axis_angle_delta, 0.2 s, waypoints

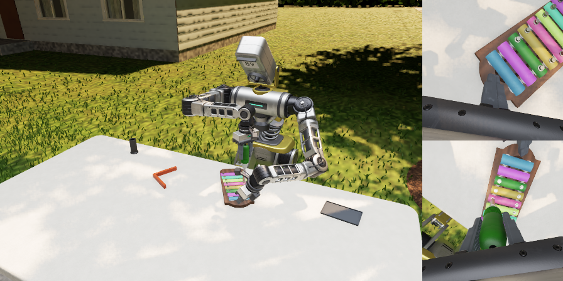R 340 63 169, 0 0 -100, 89 -45 0, 36. L 483 114 29, -12 -52 -84, -97 23 0, 0. Base. Camera 1456 612 835, -75 -50 -43, -54 84 -2

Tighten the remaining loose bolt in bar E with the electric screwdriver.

right position: 0.1 0.1 1.9; rotation: -0.32 0.89 0.32 0.1; gripper: 2.6
left position: 0.0 0.0 -0.4; rotation: 0.96 0.29 0.05 0.3
base: 0.0 0.0 0.0
